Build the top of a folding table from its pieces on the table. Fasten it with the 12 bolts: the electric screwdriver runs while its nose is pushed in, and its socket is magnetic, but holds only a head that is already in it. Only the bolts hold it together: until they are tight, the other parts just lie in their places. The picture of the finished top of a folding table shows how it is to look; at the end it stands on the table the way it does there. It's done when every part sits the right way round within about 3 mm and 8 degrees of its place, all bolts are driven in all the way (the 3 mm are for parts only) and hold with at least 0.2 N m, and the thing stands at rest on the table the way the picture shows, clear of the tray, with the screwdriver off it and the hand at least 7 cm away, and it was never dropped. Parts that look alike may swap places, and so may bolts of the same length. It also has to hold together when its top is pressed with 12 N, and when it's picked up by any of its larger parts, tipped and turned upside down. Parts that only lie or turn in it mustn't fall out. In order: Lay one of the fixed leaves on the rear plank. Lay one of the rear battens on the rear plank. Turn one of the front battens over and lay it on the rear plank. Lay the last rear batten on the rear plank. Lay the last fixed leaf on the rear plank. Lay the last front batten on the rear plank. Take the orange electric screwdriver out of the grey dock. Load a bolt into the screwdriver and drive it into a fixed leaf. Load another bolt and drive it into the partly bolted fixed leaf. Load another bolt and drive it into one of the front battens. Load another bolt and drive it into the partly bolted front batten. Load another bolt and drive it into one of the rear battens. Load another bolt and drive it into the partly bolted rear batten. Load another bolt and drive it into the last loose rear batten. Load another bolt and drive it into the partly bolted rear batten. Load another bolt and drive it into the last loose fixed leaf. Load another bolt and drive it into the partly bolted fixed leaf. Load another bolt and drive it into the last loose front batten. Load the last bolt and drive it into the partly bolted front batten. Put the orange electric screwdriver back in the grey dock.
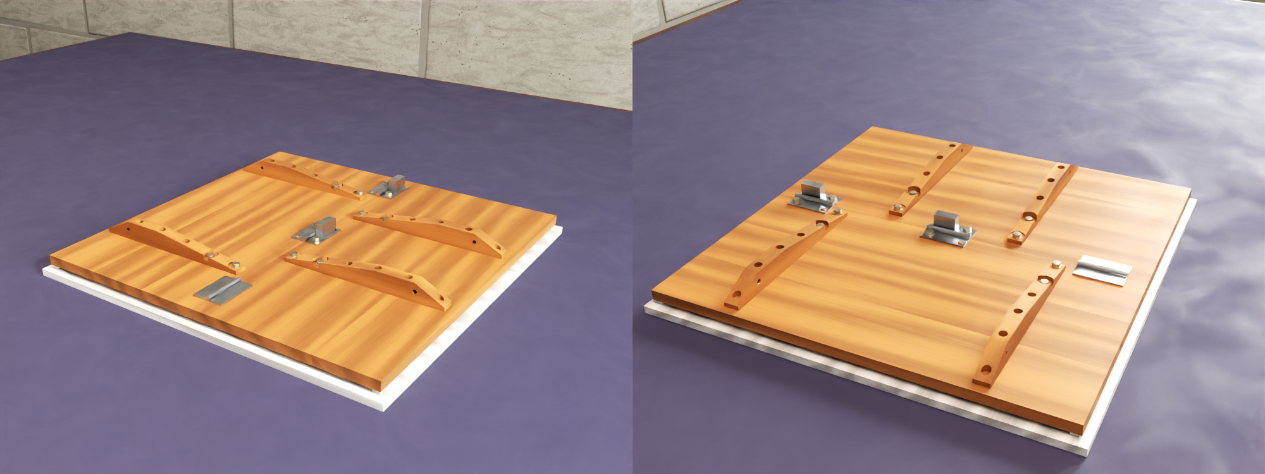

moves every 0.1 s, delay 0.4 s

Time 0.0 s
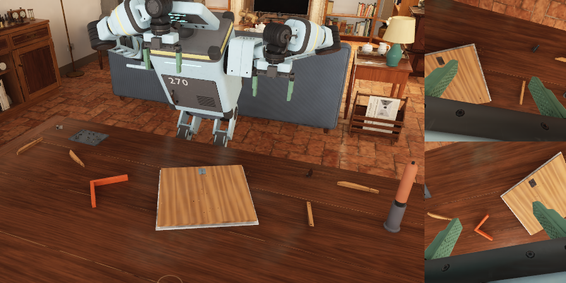C529 R454601561501600500594500467110e393578596 L550620547500600500594500466110e606582597

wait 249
L500501499
L500501498499502500500
L501502497498503499500
L501504496498505499500
L501505494497506499500e500499501
L502506492496507499500
L502506491496509498500e500500501
L502508490496510498500e500499501
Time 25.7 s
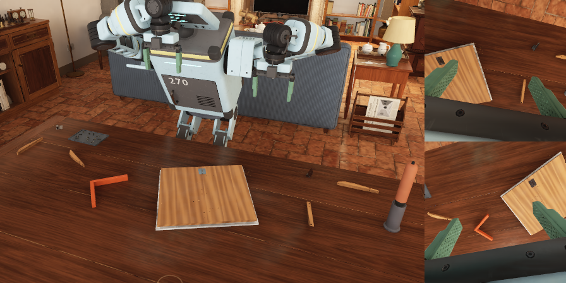C529 R454601561501600500594500467110e393578596 L550621546501600498593499463110e606583597

L502508489495512498500
L502508488494513497500e501501501
L503510487493514496500e500499502
L503509486493516495500e501500502
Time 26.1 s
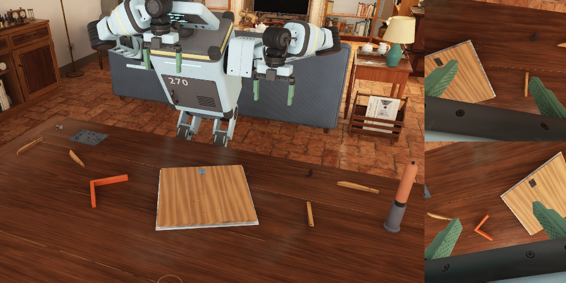C529 R454601561501600500594500467110e393578596 L551623543502600494588495454110e606583597

L503510485493518494500e501502501
L503510485492520494500e502502501
L503510485492521493500
L502510484492522491500e501502501
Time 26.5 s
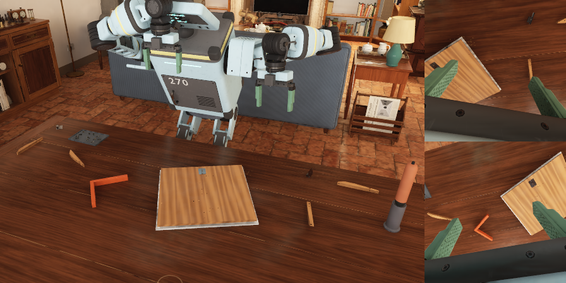C529 R454601561501600500594500467110e393578596 L552628537505598483575485436110e606583598

L501511484492524490500e500500502
L501508483491526489500e501501502
L500509484491527488500e502502502
L499510485492528487500
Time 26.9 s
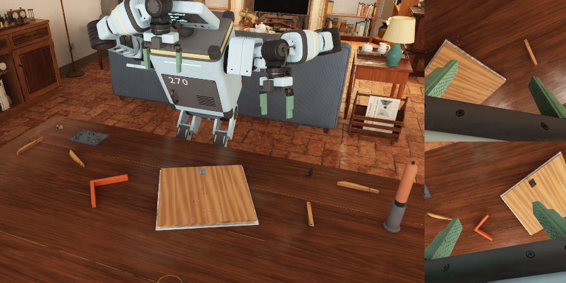C529 R454601561501600500594500467110e393578596 L553632530507595470549470418110e607584598

L498508486492529485500e501502502
L496508487491530484500
L494508488491531483500
L492507489491533482500
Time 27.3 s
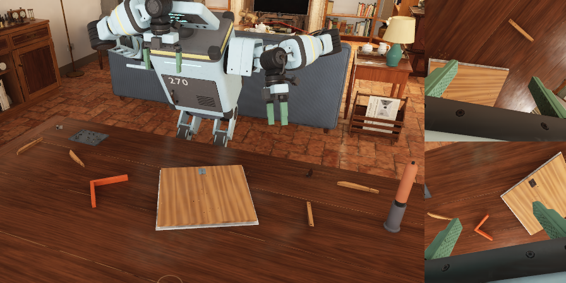C529 R454601561501600500594500467110e393578596 L553636523508589455508454412110e607585598

L489506490490534481500e502503502
L484504490487536480500
L478500488484537480500e503506501
L470492486480537482500
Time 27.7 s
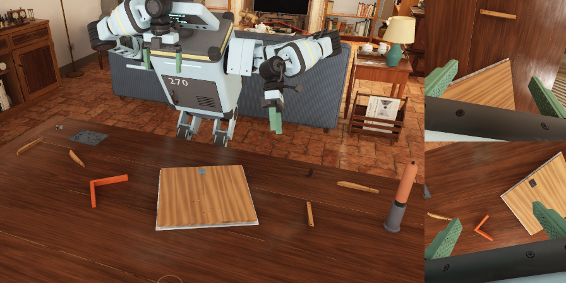C529 R453601561501600500594500467110e393578596 L551640518505581442462448424110e608586599

L464483485476535488500
L459475488475532494500
L457468493475530498500
L457466499475530501500
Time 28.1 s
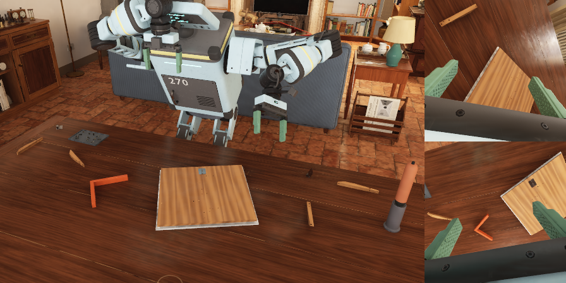C529 R454601561501600500594500467110e393578596 L542641512489565425413458476110e609588599

L458469506476530501500e502515497
L460474514478529499500
L462480522479529496500
L467487527480529494500
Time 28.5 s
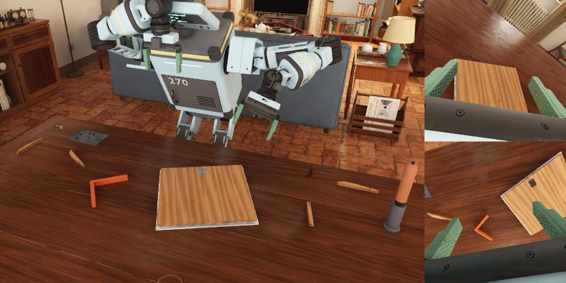C529 R454601561501600500594500467110e393578596 L524629509454537419412468535110e610594598

L472496530481528492500
L477504533482528490500e500516494
L482513534483527488500
L488522533484526485500
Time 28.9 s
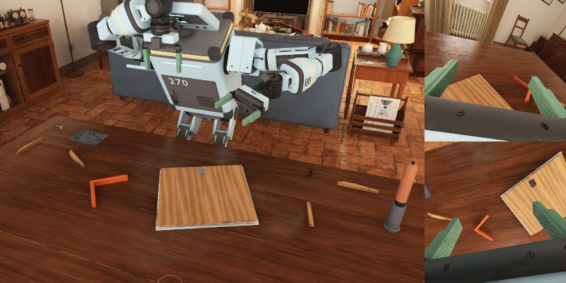C529 R453601561501600500594500467110e393578596 L509619515426517435433487573110e610599597

L494528531486525484500
L500531527487523482500
L505534523488521481500
L511537519489519480500
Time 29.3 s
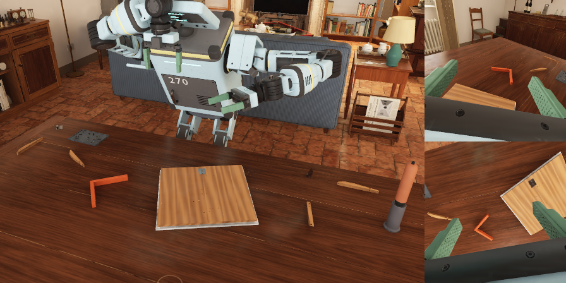C529 R454601561501600500594500467110e393578596 L498622531406517471475522594110e610606594

L516538514490517480500
L519537510490516479500
L522536506491514478500
L525534501492512479500e497509494
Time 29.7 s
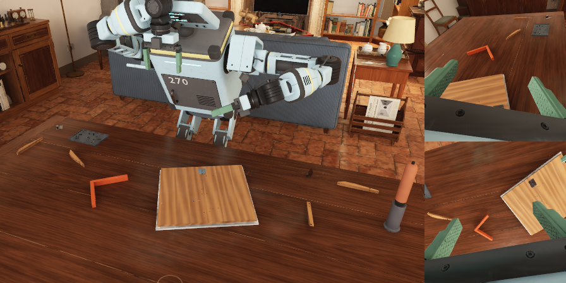C529 R454601561501600500594500467110e393578596 L499637543408540498516542589110e609611591

L527532498493511479500
L528528496494509479500
L529525494494507480500
L528521493495506481500
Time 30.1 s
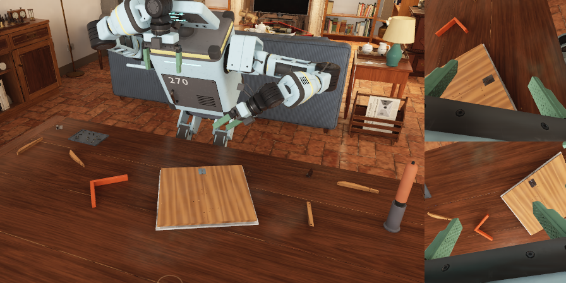C529 R454601561501600500594500467110e393578596 L506651546424564508545545577110e608616590

L528517492495505482500
L527514492496504483500
L525512492496503484500
L523510492496502485500
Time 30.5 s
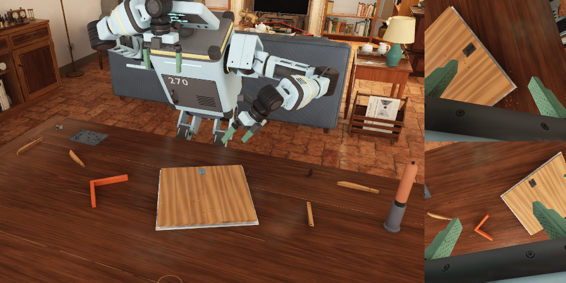C529 R454601561501600500594500467110e393578596 L521665544452587509570532564110e606620587

L521507492497501487500
L519505493498501489500
L517503494498500490500
L514502495498500491500
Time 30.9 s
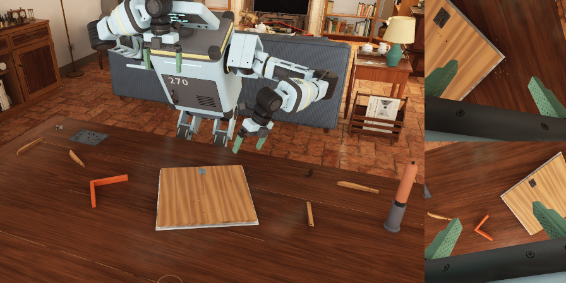C529 R454601561501600500594500467110e393578596 L532671540475597505580517558110e605622585

L511502496498500493500
L509501496499500495500
L507500497499500496500
hold
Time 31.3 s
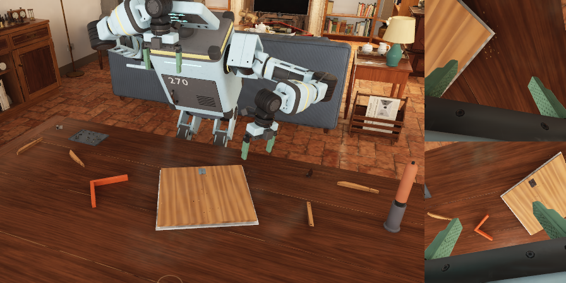C529 R454601561501600500594500467110e393578596 L540673537492600502582506557110e604624584

L501501500500500499500
hold
hold
hold
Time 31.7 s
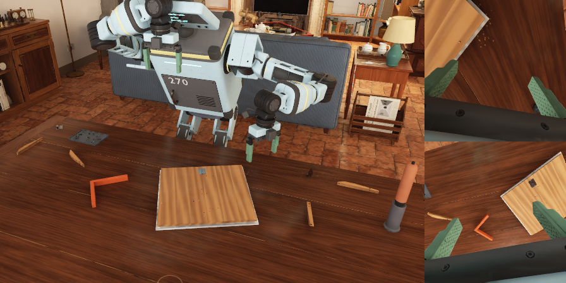C529 R454601561501600500594500467110e393578596 L544673535499600500582501557110e604624584

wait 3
L500500500500500500460
L503500500500500500460
L509499501500500500460
L519499502500500500462
L530500503
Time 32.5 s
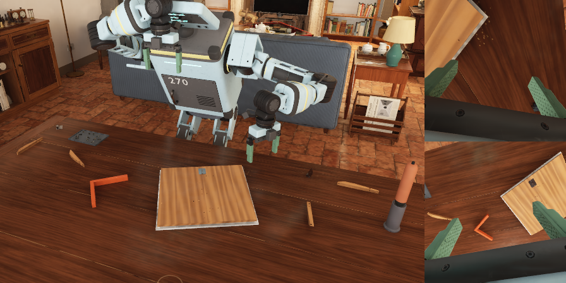C529 R454601561501600500594500467110e393578596 L544674535499600500582501557110e604624583

L539500504
L545500505
L548500505
L547499504
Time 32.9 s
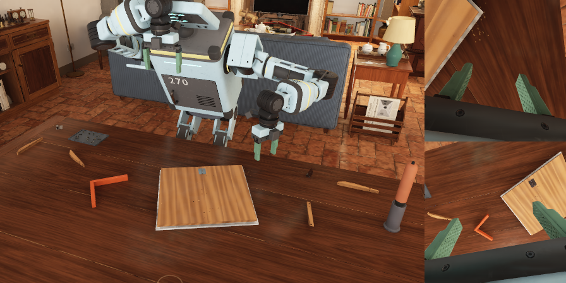C529 R453601561501600500594500467110e393578596 L550673536499600500583501556054e608616589

L544499504
L539499504
L531499503
L520500502
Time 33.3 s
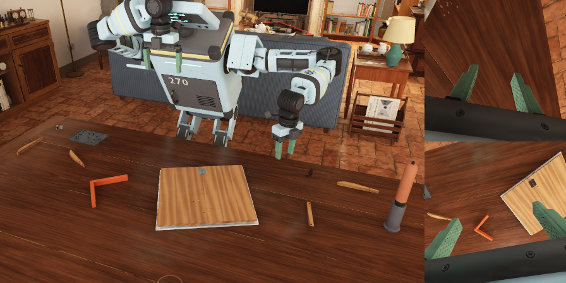C529 R454601561501600500594500467110e393578596 L570674537499600500583501556052e611596600

L510501501
hold
hold
hold
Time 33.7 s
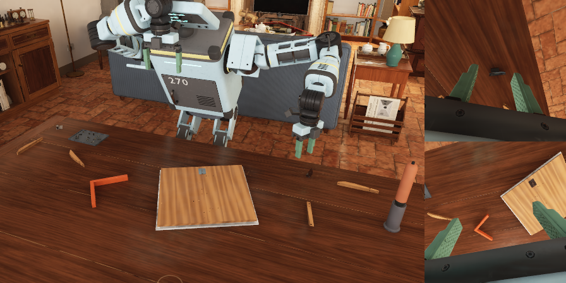C529 R454601561501600500594500467110e393578596 L586673539499600500583501556052e611589606

hold
hold
hold
hold
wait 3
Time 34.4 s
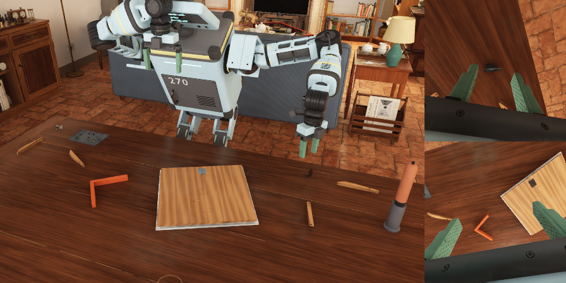C529 R454601561501600500594500467110e393578596 L587674539499600500583501556052e611589606

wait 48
L500500500500500500503
L501502499499498499500
L502506497498494497497
L505513494496488495500
L507520490493483492500
L507523489492482492500
L505522490492484493500
L504519494494489495500
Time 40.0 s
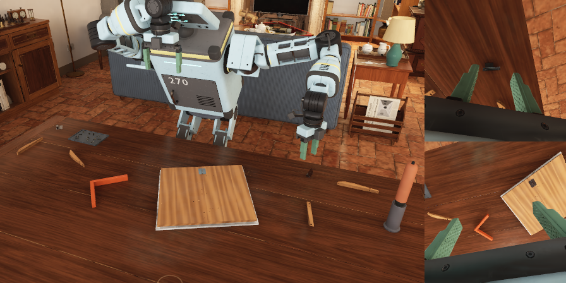C529 R454601561501600500594500467110e393578596 L588676537504600497577499564050e611590605

L502515498497495498500
L500511499
L499510500
L500508501
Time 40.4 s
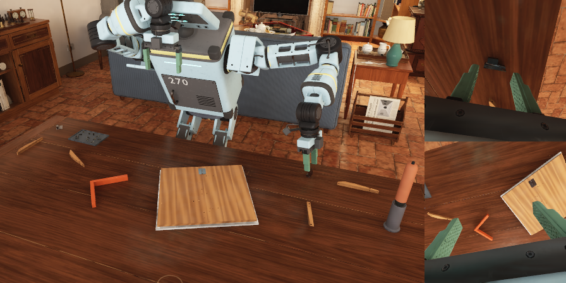C529 R454601561501600500594500467110e393578596 L591686533516598488560500580050e611595601

L501505500500500500460
L500502500500500500460
L500501500500500500460
L500500500500500500490
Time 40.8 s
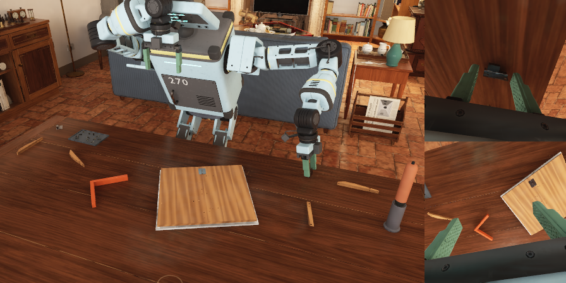C529 R454601561501600500594500467110e393578596 L591690533516598488559501581050e611597599

L500500500500500500490
L500500500500500500490
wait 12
L500499500
L500496500
L500493500500499502500e501499504
L500490500501497506500
L500490500502494512500
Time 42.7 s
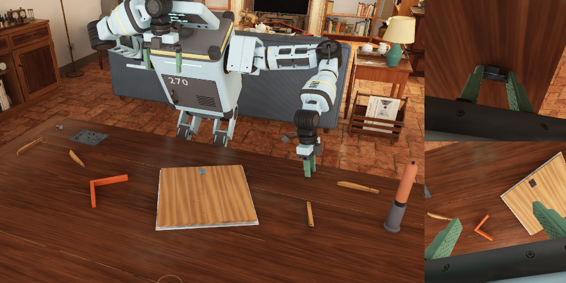C529 R454601561501600500594500467110e393578596 L591691533516598487559501581036e611597599

L499494500504490520500
L498498500506487527500
L499500500508485531500e503513503
L499500500510485534500
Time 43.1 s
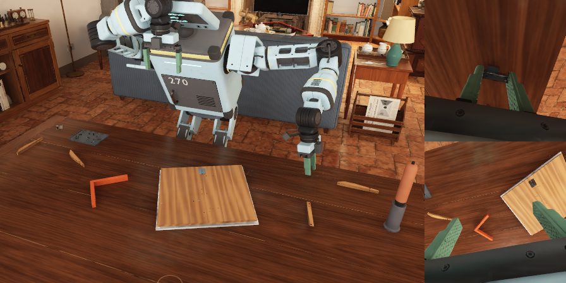C529 R454601561501600500594500467110e393578596 L591688533512599488557503582036e612596601

L498499500513485535500
L498499500514486532500
L498501500512489526500
L499503500509493519500
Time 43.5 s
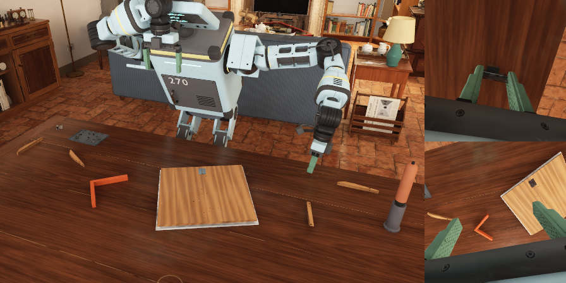C529 R453601561501600500594500467110e393578596 L590687534477597497537512592036e612598603

L499506500506496511500
L499508501503498505500
L500509501
L500507500
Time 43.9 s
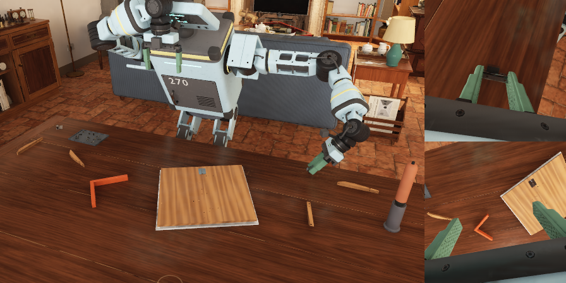C529 R454601561501600500594500467110e393578596 L590687534432573505512504599036e611611596

L500505499
L500503500500500499514
L500501500500500500512
hold
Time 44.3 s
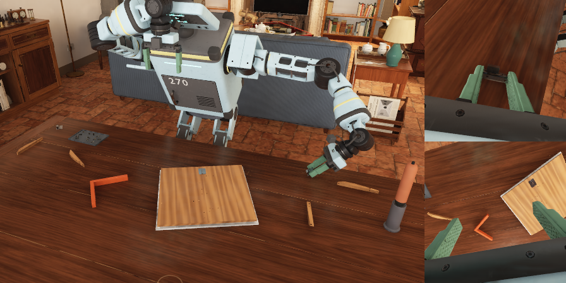C529 R454601561501600500594500467110e393578596 L589690534427568506509500600036e610614594

hold
L500499500
L500496500
L500491500500500499500
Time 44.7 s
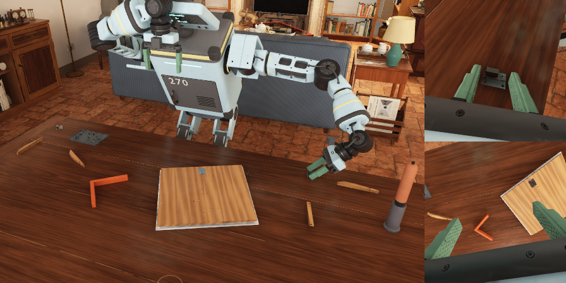C529 R454601561501600500594500467110e393578596 L589691534427568506509500600048e610615594

L499486500500500497500
L497483500499500492504
L495483501499500485500
L493482502499501476500
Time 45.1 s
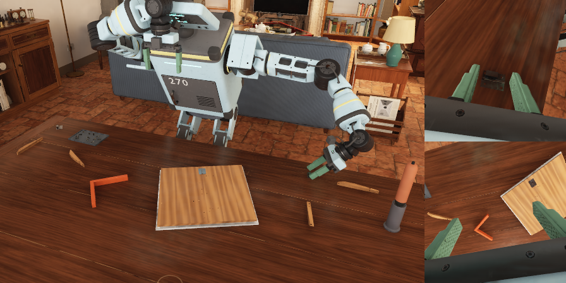C529 R454601561501600500594500467110e393578596 L589689534427568506509500600048e610614594

L491482502498501468500
L491483501497500465500e500474513
L492484501497500467500
L494486500497500472500
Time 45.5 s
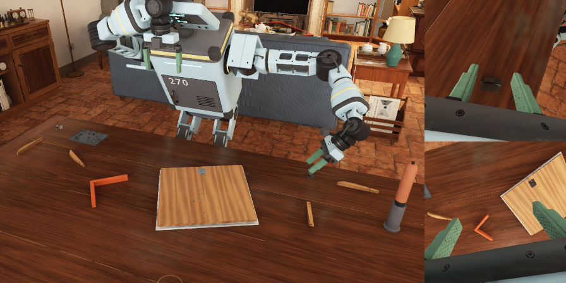C529 R454601561500600500594500467110e393578596 L587682534445583506510500600052e612603600

L496491500497500481500
L498494500498500489500
hold
hold
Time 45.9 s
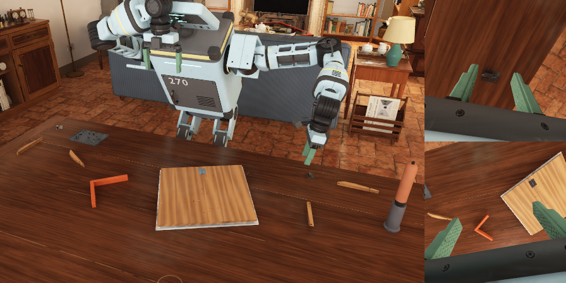C529 R453601561501600500594500467110e393578596 L584675535490600501510500599052e612594603

hold
hold
hold
hold
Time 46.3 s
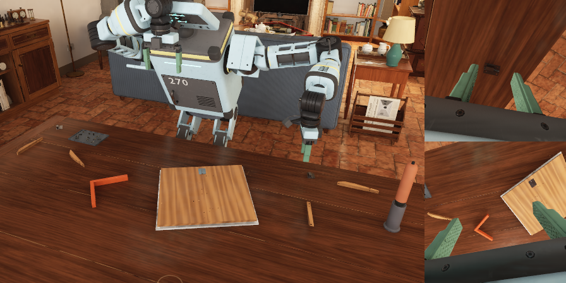C529 R454601561501600500594500467110e393578596 L583673535500600499510501599052e611594602

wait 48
L500501500500500500484
L503505499
L506511498
L509519497
L512526496
L512528496501500500500
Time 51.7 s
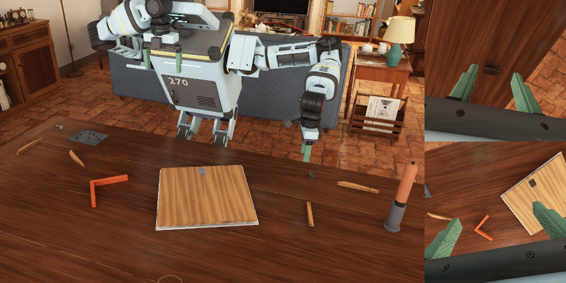C529 R454601561501600500594500467110e393578596 L583673535500600499510501599046e611594602

L510526497
L505521498
L502514499
L500509500
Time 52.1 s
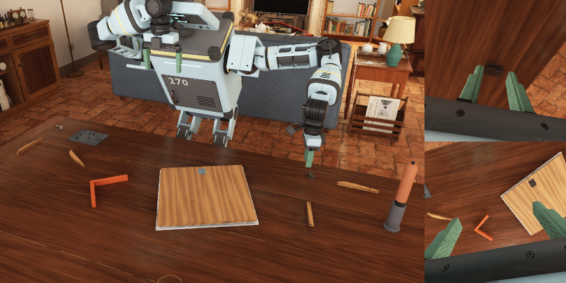C529 R454601561501600500594500467110e393578596 L588683533499600499510501599036e611599600

L500505500
L500503500
hold
hold
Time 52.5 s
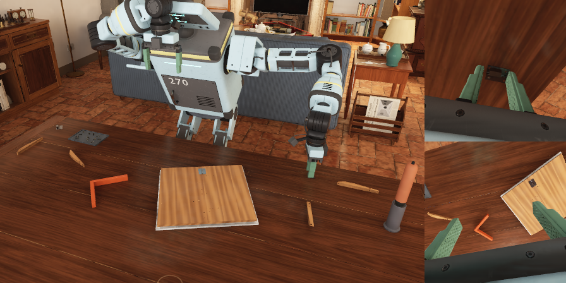C529 R454601561501600500594500467110e393578596 L590691532499600500510500599036e611602598

L500500500500500500464
hold
hold
hold
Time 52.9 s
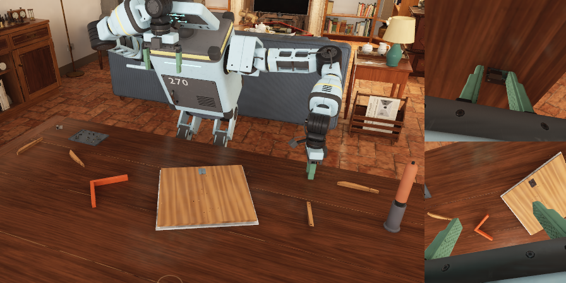C529 R454601561501600500594500467110e393578596 L590692532500600500510500599036e611602598

hold
hold
hold
hold
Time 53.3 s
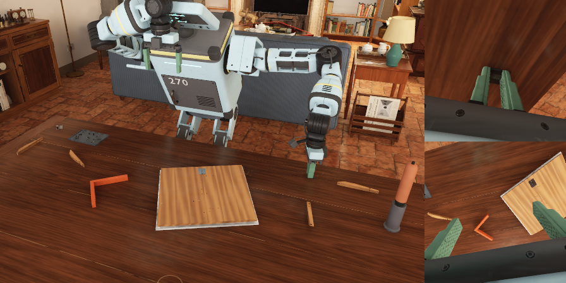C529 R454601561501600500594500467110e393578596 L590692532500600500510500599017e611602598

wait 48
R499500500500500500460 L500499500
R495502501500503500460 L500497500
R490505501500507500460e488497505 L500494500
R479510501500512500460e476492512 L499488501
R469515502500518500460e467489518 L499482500
R460519503500523500470e461489524 L499479500
R455521504500526500500e460496525 L499480500
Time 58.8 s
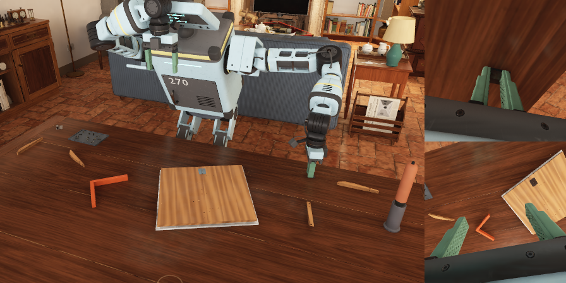C529 R451602561500600500592500462074e391578597 L590691532500600500510500599017e611602598

R454521504500527499500 L500485500
R455521503500527500500 L500491500
R455522503500527500500 L501495499
R455521504500527500500e468509523
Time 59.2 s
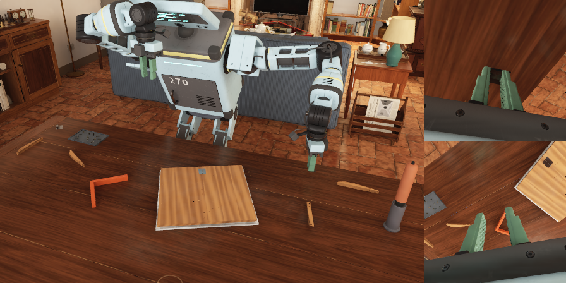C529 R435610562500600500575500434030e375574607 L590683532500600500510500599017e611598600

R454522504501527500500
R454522504501527500500
R454523503500527500500
R455521503500526500500
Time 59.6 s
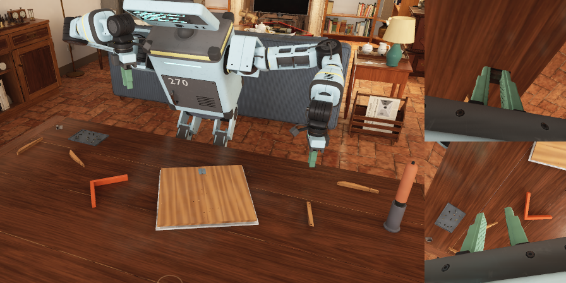C529 R417619564501600500546499411030e363579614 L590680532500600500510500599017e611597601

R455521503500526501500e481510524
R456521502500526501500
R454521503500527500500
R453521504500527500500
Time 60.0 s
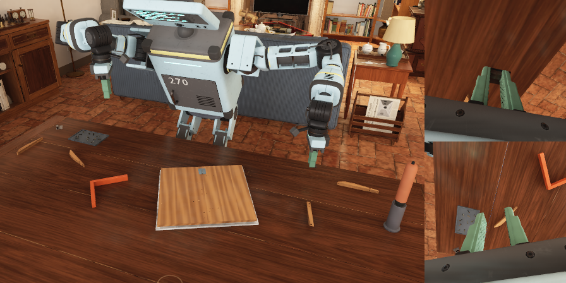C529 R397628566501600500506500400030e351584624 L590680532500600500510500599017e611597600

R454521504500527501500
R455521504500527501500e489509519
R455521503500527500500 Le501502500
R455521503500526500500
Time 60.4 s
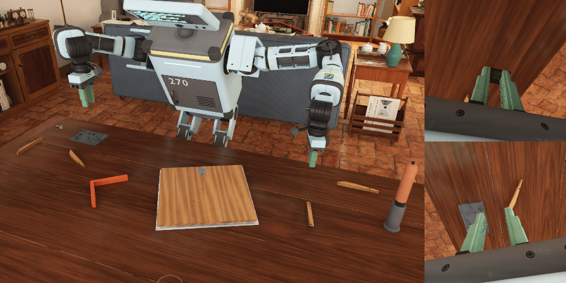C529 R374639568501600500461500408030e341591637 L590680532500600500510500599017e611597601

R455522503500526500500
R455519503499527501500
R455522504500527501500
R454523503500527500500
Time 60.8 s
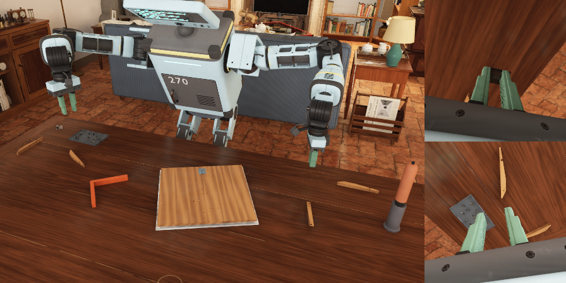C529 R354649570501600500427501432030e337597645 L590680532500600500510500599017e612597601

R454522503500527500500
R454521503500527501500
R454521503500527501500
R454522504499526501500
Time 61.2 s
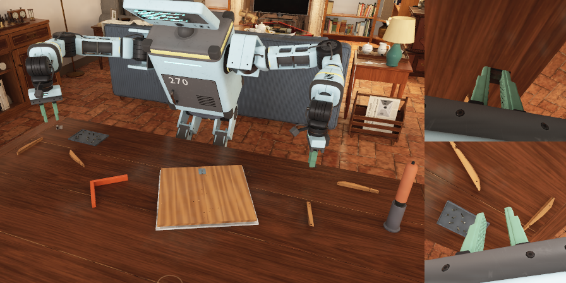C529 R337657571501600499407501462030e335600648 L590680532500600500510500599017e612597601

R459520504499524501500
R464517503500521500500
R474512502500515500500
R484508501500509501500
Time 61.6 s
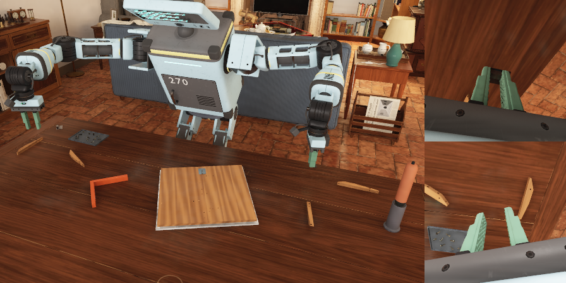C529 R314668573500600499400501508030e335606647 L590680532500600500510500599017e612597601

R492503500500505501500
hold
hold
hold
